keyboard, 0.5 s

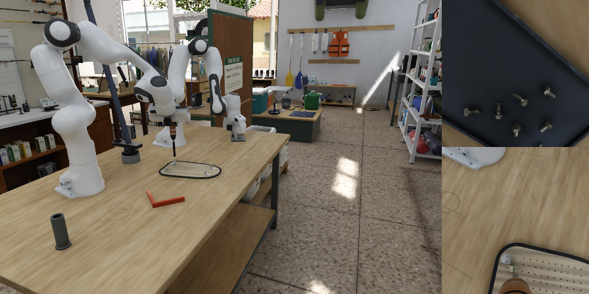R -253 366 1478, 7 82 57, 99 0 -11, 33. L 79 574 1955, 0 100 0, 63 0 -78, 8. Camera 605, -1 32 95, 100 2 0

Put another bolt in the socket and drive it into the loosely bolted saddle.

R> x10 L> a1 f10 e7
